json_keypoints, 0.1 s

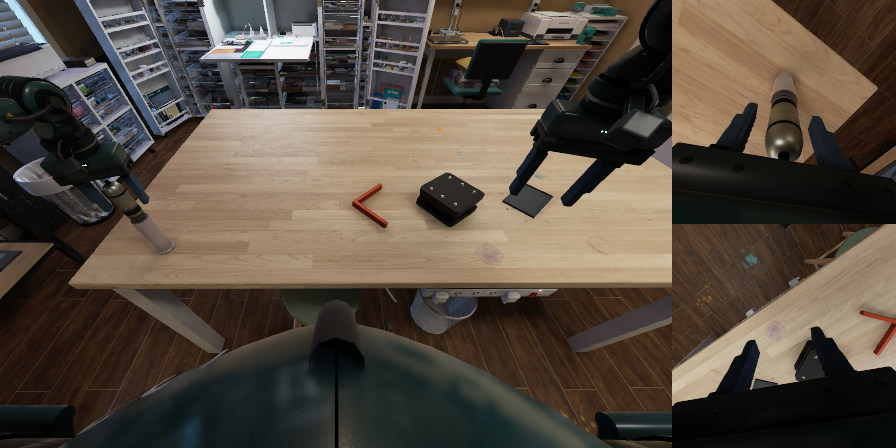R 390 -319 1041, 0 0 -100, 34 94 0, 62. L 489 461 928, 0 0 -100, -35 94 0, 62. Base. Head 0 48. Camera 108 0 1279, 67 0 -74, 0 -100 0
{"right": {"points": [389.9, -319.2, 1160.8, 375.8, -357.3, 1040.7, 404.1, -280.1, 1041.0]}, "left": {"points": [489.0, 461.1, 1047.7, 474.5, 499.2, 927.7, 503.1, 422.7, 927.7]}, "base": [0.0, 0.0, 0.000], "head": [0.002, 0.839]}

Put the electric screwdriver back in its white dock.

{"right": {"points": [389.9, -319.3, 1161.0, 375.8, -357.4, 1040.8, 404.0, -280.2, 1041.2]}, "left": {"points": [490.0, 462.1, 1079.7, 475.5, 500.2, 959.7, 504.1, 423.7, 959.7]}, "base": [0.0, -0.3, 0.000]}
